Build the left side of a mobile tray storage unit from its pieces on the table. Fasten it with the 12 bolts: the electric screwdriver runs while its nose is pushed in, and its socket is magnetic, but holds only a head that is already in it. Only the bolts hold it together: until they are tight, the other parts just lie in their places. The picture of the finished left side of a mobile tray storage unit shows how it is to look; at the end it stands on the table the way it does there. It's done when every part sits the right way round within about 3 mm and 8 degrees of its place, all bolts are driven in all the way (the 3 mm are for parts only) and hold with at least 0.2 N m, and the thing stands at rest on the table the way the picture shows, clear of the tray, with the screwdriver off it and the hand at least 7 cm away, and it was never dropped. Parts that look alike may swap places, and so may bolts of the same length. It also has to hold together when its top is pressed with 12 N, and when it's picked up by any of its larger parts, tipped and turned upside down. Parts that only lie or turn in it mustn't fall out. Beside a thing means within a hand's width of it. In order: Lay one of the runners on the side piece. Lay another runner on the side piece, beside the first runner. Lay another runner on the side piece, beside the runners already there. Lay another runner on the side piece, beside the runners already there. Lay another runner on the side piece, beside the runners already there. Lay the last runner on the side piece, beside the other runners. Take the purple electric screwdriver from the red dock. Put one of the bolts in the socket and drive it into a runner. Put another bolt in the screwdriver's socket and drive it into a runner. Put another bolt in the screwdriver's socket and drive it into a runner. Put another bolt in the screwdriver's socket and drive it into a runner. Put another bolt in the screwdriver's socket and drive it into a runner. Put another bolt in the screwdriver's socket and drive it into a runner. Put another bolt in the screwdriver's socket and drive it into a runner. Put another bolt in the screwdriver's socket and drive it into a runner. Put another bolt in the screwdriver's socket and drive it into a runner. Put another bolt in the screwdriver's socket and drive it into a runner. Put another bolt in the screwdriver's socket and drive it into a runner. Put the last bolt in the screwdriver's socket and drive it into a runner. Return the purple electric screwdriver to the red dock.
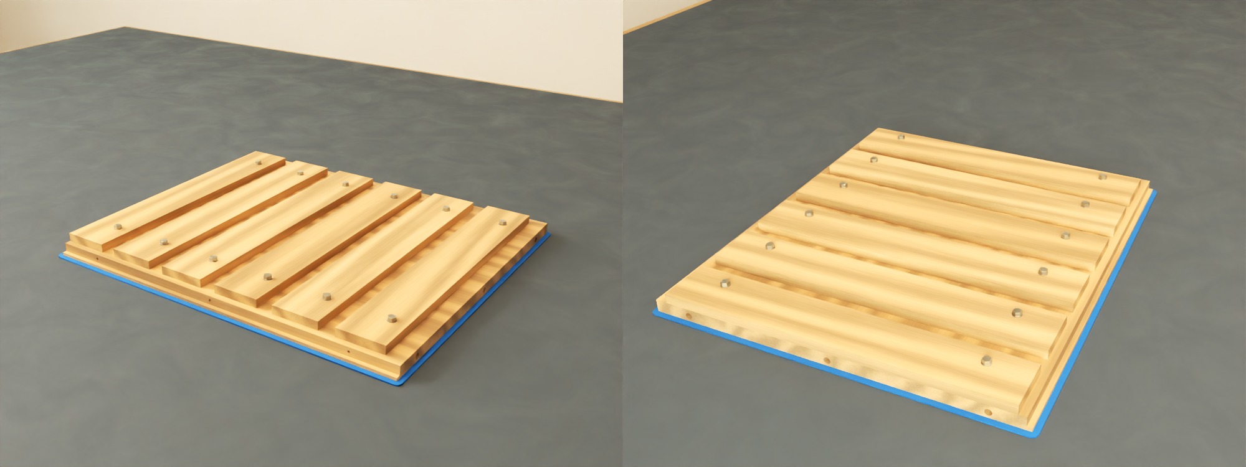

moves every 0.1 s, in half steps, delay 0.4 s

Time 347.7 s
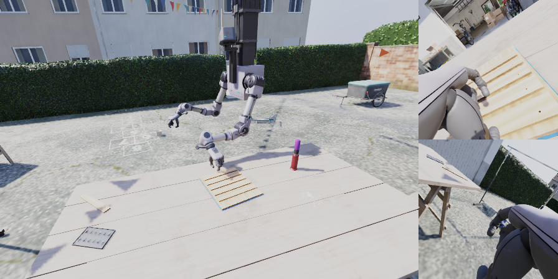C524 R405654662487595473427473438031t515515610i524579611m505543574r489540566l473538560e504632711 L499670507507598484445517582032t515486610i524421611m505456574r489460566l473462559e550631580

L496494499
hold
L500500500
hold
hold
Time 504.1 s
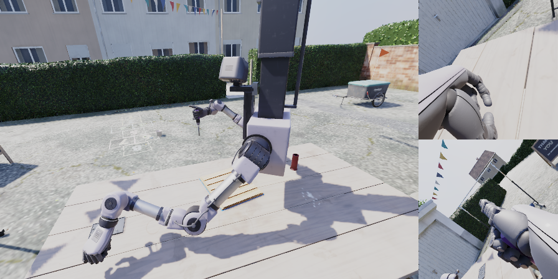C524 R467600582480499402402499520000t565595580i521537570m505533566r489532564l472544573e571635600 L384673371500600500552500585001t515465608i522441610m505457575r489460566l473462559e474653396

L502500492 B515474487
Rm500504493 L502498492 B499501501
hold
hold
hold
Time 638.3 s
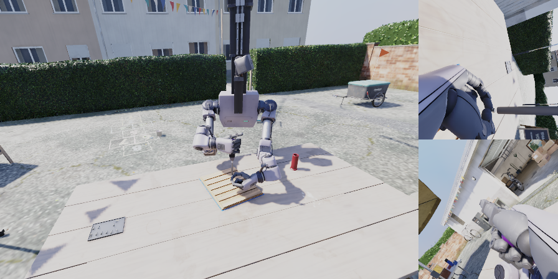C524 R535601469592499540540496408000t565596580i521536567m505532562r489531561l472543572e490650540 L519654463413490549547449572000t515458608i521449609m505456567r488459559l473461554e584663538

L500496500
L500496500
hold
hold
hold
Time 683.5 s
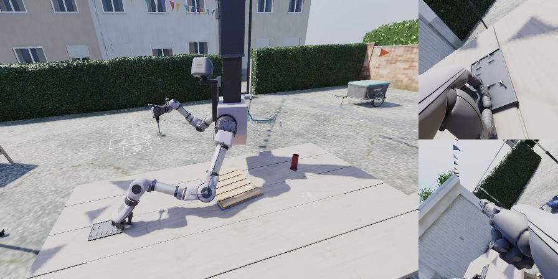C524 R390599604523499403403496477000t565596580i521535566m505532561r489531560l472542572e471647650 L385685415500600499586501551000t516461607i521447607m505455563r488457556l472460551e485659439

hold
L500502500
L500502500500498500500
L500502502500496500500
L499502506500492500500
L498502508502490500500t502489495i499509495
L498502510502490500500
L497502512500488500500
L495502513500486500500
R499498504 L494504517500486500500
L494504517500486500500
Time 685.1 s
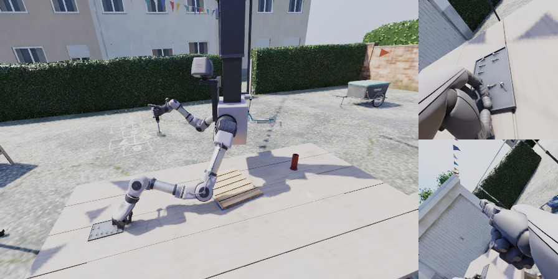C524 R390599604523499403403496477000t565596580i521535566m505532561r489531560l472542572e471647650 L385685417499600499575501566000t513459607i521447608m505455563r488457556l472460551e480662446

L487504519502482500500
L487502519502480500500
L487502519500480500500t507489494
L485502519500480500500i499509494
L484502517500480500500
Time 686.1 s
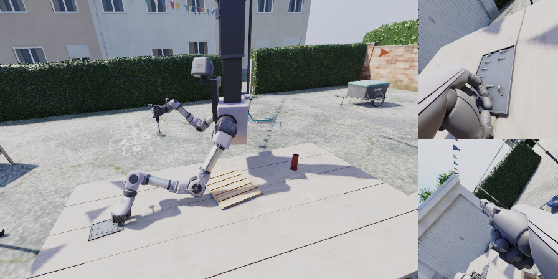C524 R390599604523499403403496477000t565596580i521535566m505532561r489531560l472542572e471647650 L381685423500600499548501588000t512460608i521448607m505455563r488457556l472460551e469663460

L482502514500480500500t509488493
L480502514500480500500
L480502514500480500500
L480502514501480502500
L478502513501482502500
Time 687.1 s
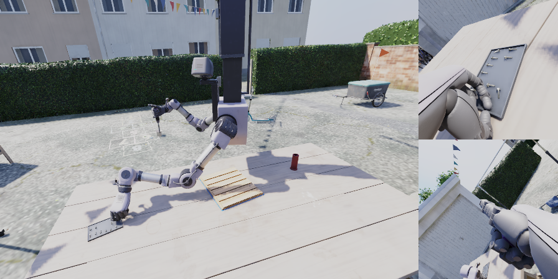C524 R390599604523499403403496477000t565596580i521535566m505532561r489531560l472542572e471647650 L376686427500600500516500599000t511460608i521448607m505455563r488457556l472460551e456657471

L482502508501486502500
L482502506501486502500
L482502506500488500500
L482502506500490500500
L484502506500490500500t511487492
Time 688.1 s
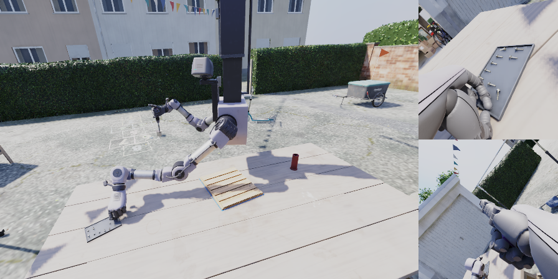C524 R390599604523499403403496477000t565596580i521535566m505532561r489531560l472542572e471647650 L371685429501600499491501600000t511460608i521448607m505455563r488457556l472460551e447648476

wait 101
L495500503t507491495i499505497
Lt502498499i500501499
Lt500501500i500499500
hold
Lt500502500i500499500
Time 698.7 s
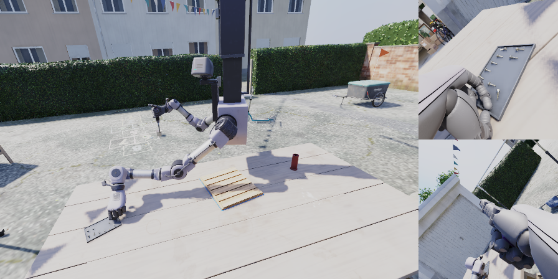C524 R390599604523499403403496477000t565596580i521535566m505532561r489531560l472542572e471647650 L371685429500600500490500599000t511460608i521448607m505455563r488457556l472460551e447648476

Lt500502500i500498500
Lt500504500i500496500
Lt501504500i500497500
hold
Lt501500500
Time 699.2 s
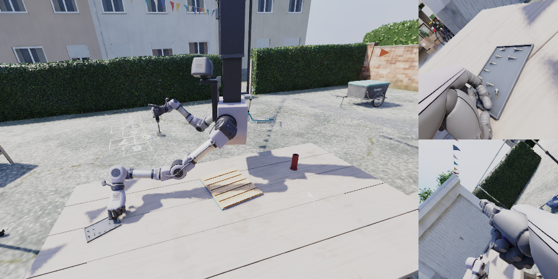C524 R390599604523499403403496477000t565596580i521535566m505532561r489531560l472542572e471647650 L371685430500600500490500599000t510462608i522446607m505455563r488457556l472460551e447648476

Lt502500500i500500501m500501504r500501504l500501503
L500498500i500499502m500500506r500501505l500501504
L500492500m500501506r500501505l500501504
L500486500t502500500r500501503l500501503
L500476502m500501502r500501502
L498462510m500500503r500501503l500501503
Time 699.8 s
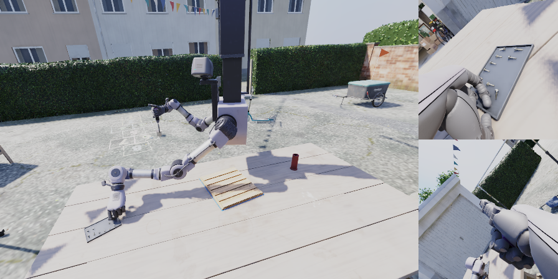C524 R390599604523499403403496477000t565596580i521535566m505532561r489531560l472542572e471647650 L371685430500600500490500599000t512465608i522444608m505456566r488458559l472461553e446648476

L495454519t501500501i500499501m500500504r500501503l500501503
L495460530r500500503
L494474532t501500500m500500502r500500502l500500502
L497488520
hold
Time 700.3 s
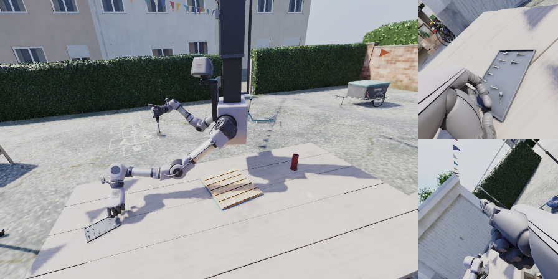C524 R390599604523499403403496477000t565596580i521535566m505532561r489531560l472542572e471647650 L371679431500600500490500599001t514465608i522443609m505457571r489460563l473462557e446646476

hold
L500500500
hold
hold
hold
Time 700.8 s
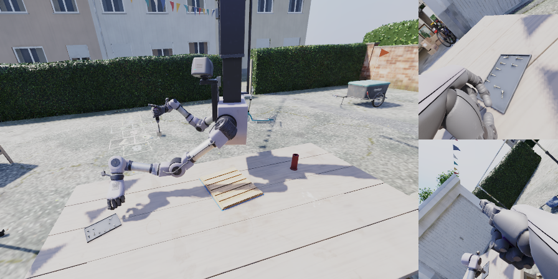C524 R390599604523499403403496477000t565596580i521535566m505532561r489531560l472542572e471647650 L370674436500600500490500599001t515465608i522442610m505457574r489460565l473462559e445646479

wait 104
Li500499500
L501500496503504497500
L504500491506510493500
L509498482512520486500
L512498476519528482500
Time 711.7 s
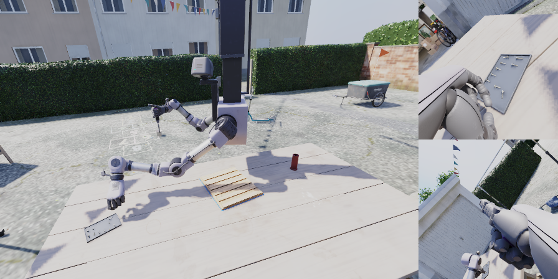C524 R390599604523499403403496477000t565596580i521535566m505532561r489531560l472542572e471647650 L370674436500600500490500599001t515465608i522442610m505457574r489460565l473462560e445646479

L516498469526538478500
L521500466529544474500
L522500462531550475500
L522502462532552477500
L522500462533552483500
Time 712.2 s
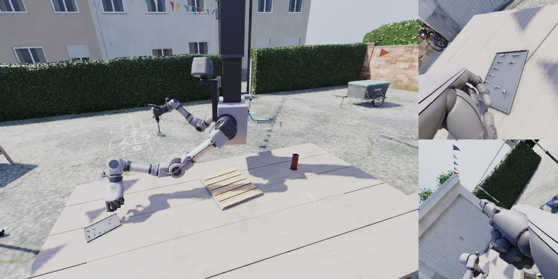C524 R390599604523499403403496477000t565596580i521535566m505532561r489531560l472542572e471647650 L372674432512599509505490599001t515465608i522441610m505457574r489460566l473462560e444644472

L525500465532554485500
L527500467531554489500
L527500465531558493500
L527498465530556497500
L527498465529556501500
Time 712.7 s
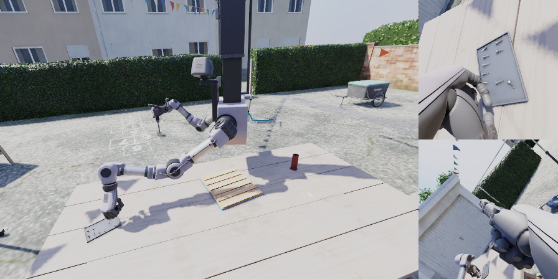C524 R390599604523499403403496477000t565596580i521535566m505532561r489531560l472542572e471647650 L379674423539589524542459581001t515465608i522441610m505457574r489460566l473462560e444637460

L527498467528558505500
L527498467527558509500
L527498465526558512500
L529500466525556516500
L530498468524556520500
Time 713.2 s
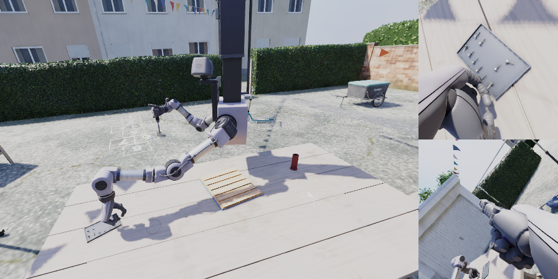C524 R390599604523499403403496477000t565596580i521535566m505532561r489531560l472542572e471647650 L387674414556580521571440537001t515465608i522441610m505457574r489460566l473462560e447632450

L532498469521556524500
L533498467518554527500
L533498465518554529500
L533496465515554532500
L533496465512552536500
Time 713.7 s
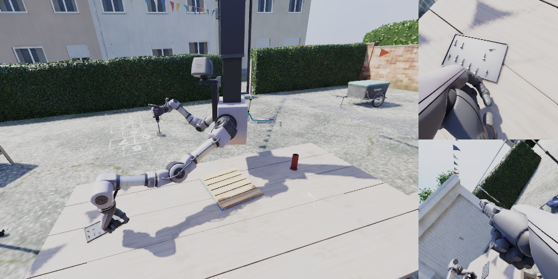C524 R390599604523499403403496477000t565596580i521535566m505532561r489531560l472542572e471647650 L395674404552585509584451477001t515465608i522441610m505457574r489460566l473462560e454629439

L535498465509550537500
L535500465509548539500
L532500469507542537500
L527500474505536532500
L519500482504526526500
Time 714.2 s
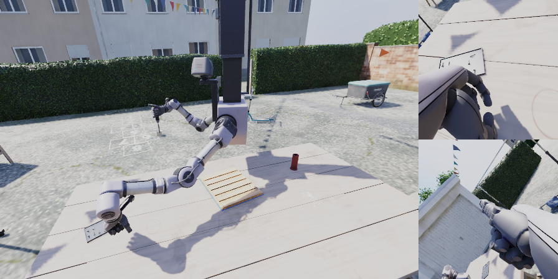C524 R390599604523499403403496477000t565596580i521535566m505532561r489531560l472542572e471647650 L402673396530595501574477437001t515465608i522441610m505457574r489460566l473462560e467629426

L511500488502516517500
L506500493502508509500
L500500498
hold
hold
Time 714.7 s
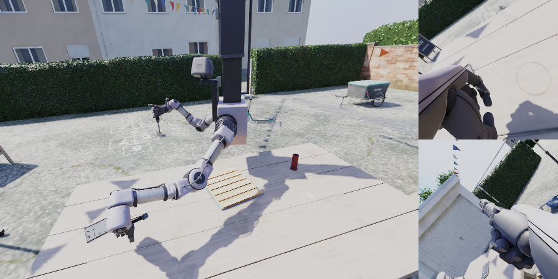C524 R390599604523499403403496477000t565596580i521535566m505532561r489531560l472542572e471647650 L407673389502600500554499416001t515465608i522441610m505457574r489460566l473462560e476626419

hold
B499501499
B496508490
B490521474
B484536456
B479547444
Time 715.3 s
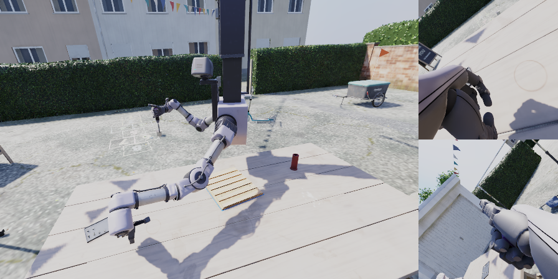C524 R390599604523499403403496477000t565596580i521535566m505532561r489531560l472542572e471647650 L407673388500600501552501414001t515465608i522441610m505457574r489460566l473462560e476626419

B478551440
B479547444
L498500501500500502500 B484537456
B490522473
B495510487
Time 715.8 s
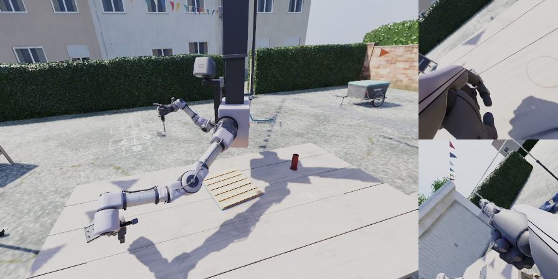C524 R407599606508499400400496492000t565596580i521535566m505532561r489531560l472542572e494647638 L391673389500600501538500408001t515465608i522441610m505457574r489460566l473462560e463626410

B491510484
B482521467
B473534449
B468542440
B467543439
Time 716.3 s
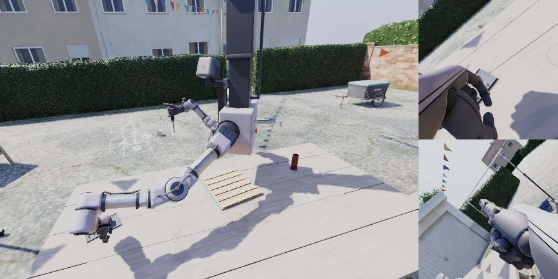C524 R418598606498499400400496502000t565596580i521535566m505532561r489531560l472542572e509647629 L380673393500600501528501404001t515465608i522441610m505457574r489460566l473462560e455626404

B471536447
B479526461
B489514479
B492507488
B485511478
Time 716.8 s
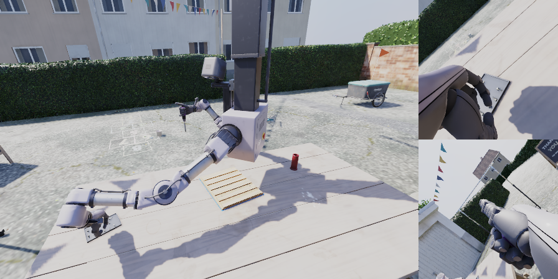C524 R443599603480499402402496520000t565596580i521535566m505532561r489531560l472542572e539647609 L368673400500600500511500401001t515465608i522441610m505457574r489460566l473462560e442626399

B472522460
B462531446
R504506491500500500500 B457534441
B459532442
B466526453
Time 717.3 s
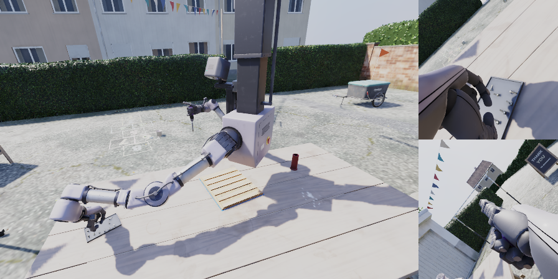C524 R456598603471499404404496529000t565596580i521535566m505532561r489531560l472542572e553647597 L362673408500600501501501400001t515465608i522441610m505457574r489460566l473462560e437626398

B480516471
hold
hold
hold
hold
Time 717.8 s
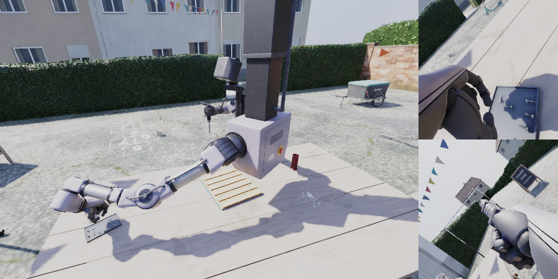C524 R489599591453499412412496547000t565596580i521535566m505532561r489531560l472542572e580647572 L359674418500600500482500402001t515465608i522441610m505457574r489460566l473462560e430626396

hold
hold
hold
hold
hold
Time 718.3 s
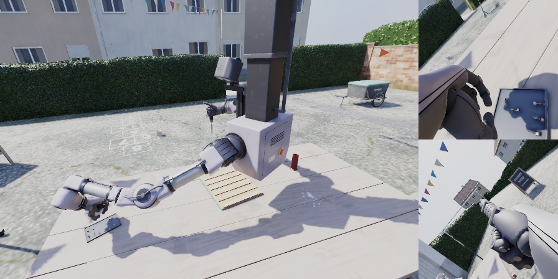C524 R489599592453499412412496547000t565596580i521535566m505532561r489531560l472542572e580647572 L358673419500600500482500402001t515465608i522441610m505457574r489460566l473462560e430626397

hold
hold
hold
hold
hold
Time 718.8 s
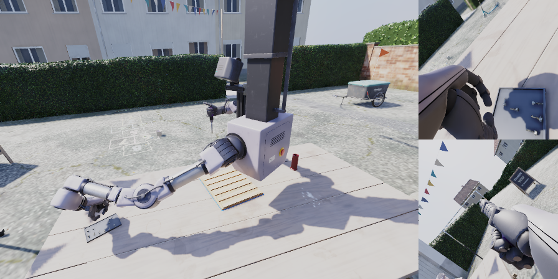C524 R489599592453499412412496547000t565596580i521535566m505532561r489531560l472542572e580647572 L358673419500600501482500402001t515465608i522441610m505457574r489460566l473462560e430626396

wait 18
L502502500
L510512500500498500500
L523524499500496500500
L532532497500496500500
L533534500500496500500
L522530501
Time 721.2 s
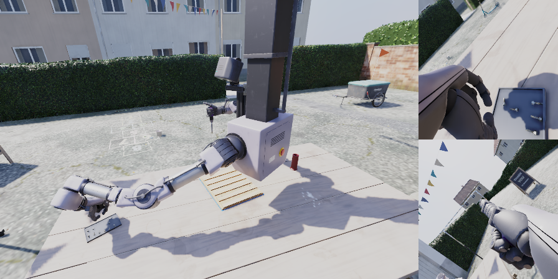C524 R488599592453499412412496547000t565596580i521535566m505532561r489531560l472542572e580647572 L359675420500600500483500402001t515465608i522441610m505457574r489460566l473462560e431627395

L508524502
L500518502
L500516502
L500512500
L500508500
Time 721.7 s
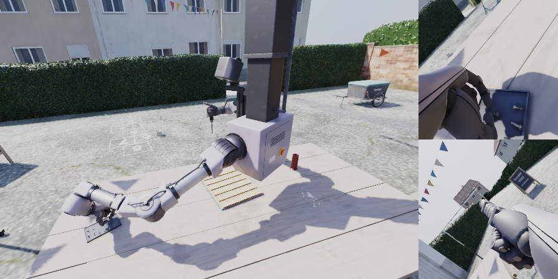C524 R489599592453499412412496547000t565596580i521535566m505532561r489531560l472542572e580647572 L365682419500600500485500401001t515465608i522441610m505457574r489460566l473462560e437628384

L498504500
L498504500
L500502500
hold
hold
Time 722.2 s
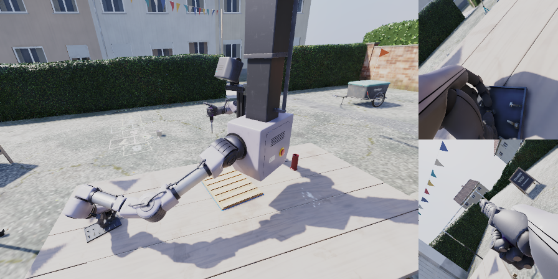C524 R489599592453499412412496547000t565596580i521535566m505532561r489531560l472542572e580647572 L365685419500600500485500401001t515465608i522441610m505457574r489460566l473462560e437630385

hold
Lt500501501
hold
L500504500
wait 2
Lt500499501i500502501
L502506500t500499499i500502499
Lt501496498i500504498m500500498r500500498l500500498
Lt501493497i500506497m500500497r500500497
Lm500500497l500500497
Lt500496499m500500497r500500497
Lt500497500m500500497r500500497l500500498
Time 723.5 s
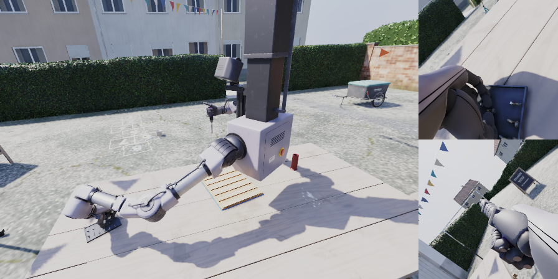C524 R488599592453499412412496547000t565596580i521535566m505532561r489531560l472542572e580647572 L364685419500600500485500401000t516464607i522443609m505457574r489460565l473462560e437630385

L500504500i500503499m500500497l500500498
Lm500500497r500499497l500500498
Lm500500497l500500498
Lt501497499i500504499m500500497r500499497l500499498
L500506502m500500497l500499498
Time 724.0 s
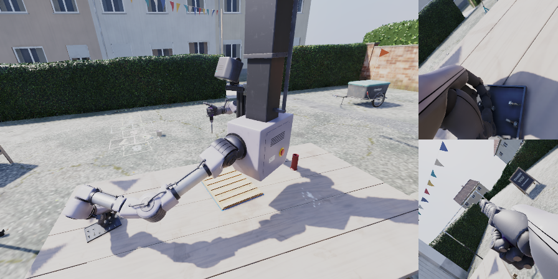C524 R488599592453499412412496547000t565596580i521535566m505532561r489531560l472542572e580647572 L365685419500600500485500401000t516460606i521447607m505457568r489460560l473462556e437630385

Lm500499498r500499498l500499498
L500504500t501496499m500499498l500499498
Lm500499499r500499499
L500502500l500499499
L500498500
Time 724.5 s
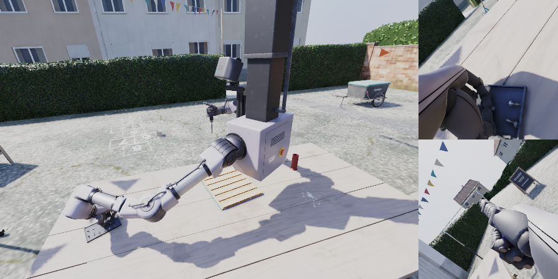C524 R488599592453499412412496547000t565596580i521535566m505532561r489531560l472542572e580647572 L365685419500600500485500401000t516460606i521447608m505456564r488458557l473461553e437630386

L502494500i500504498
L501490502t500499500i500503499m500500501r500500501l500500501
L500486500i500502499m500500502r500501502
L498482500m500501503l500501502
L498476500t501498499i500503498r500501502l500501502
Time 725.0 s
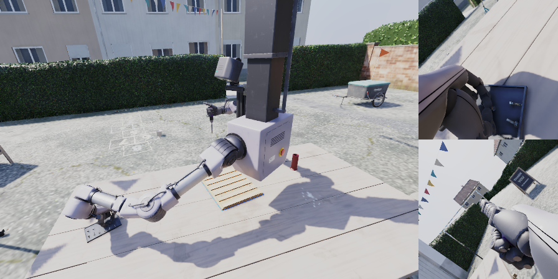C524 R489599592453499412412496547000t565596580i521535566m505532561r489531560l472542572e580647572 L365685419500600500485500401000t516459607i521447608m505455563r488457556l472460551e437630385

L500474502r500500502
L500474502m500500501
L500474500
L500478500
L500484500
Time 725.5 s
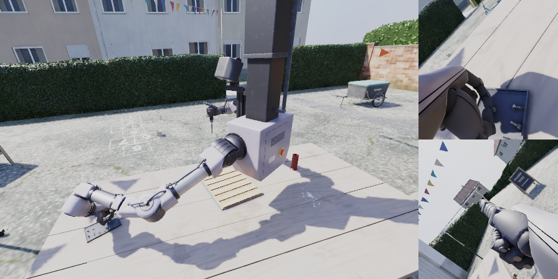C524 R489599592453499412412496547000t565596580i521535566m505532561r489531560l472542572e580647572 L365680419500600500485500401000t516459607i521448608m505456566r488458558l473461553e437627383

L500490500
hold
hold
hold
Lt501498500
